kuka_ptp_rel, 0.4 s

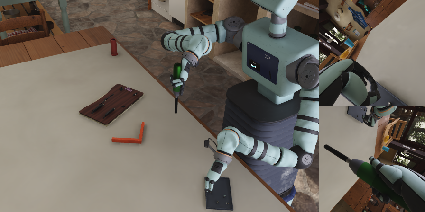R joints 83 41 -49 117 67 -104 17, 559 -44 319, 79 -37 -49, 32 93 -18, 0, tips 57 79 66, 17 29 71, 4 21 56. L joints 31 29 -18 104 29 -109 97, 563 281 44, 16 6 -99, -80 -58 -16, 0, tips 15 -32 90, 16 -43 92, 5 -37 59. Torso joints 206. Base. Camera 1100 883 1003, -39 -70 -59, -88 48 0

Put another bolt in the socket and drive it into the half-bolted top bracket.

R: PTP_REL {A1 0.43, A2 -1.00, A3 -0.48, A4 -0.55, A5 -0.23, A6 -0.45, A7 0.58}
L: PTP_REL {A1 -2.40, A2 7.02, A3 -7.20, A4 7.88, A5 -6.44, A6 12.18, A7 -4.91}
